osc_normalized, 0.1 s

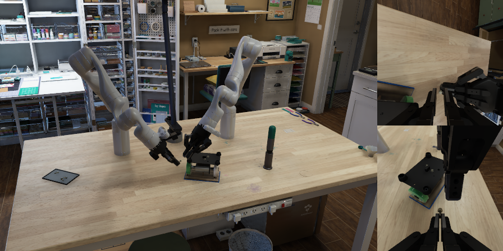R 486 -156 135, 0 65 -76, 100 1 0, 3. L 504 -96 176, 1 -57 -82, 1 -82 57, 14. Camera 1773 -579 891, -86 33 -39, 35 94 1

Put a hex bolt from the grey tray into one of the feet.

[0.025, 0.011, 0.007, 0.020, 0.000, -0.001, 0.95, 0.000, 0.000, 0.000, 0.000, 0.000, 0.000, 0.68]
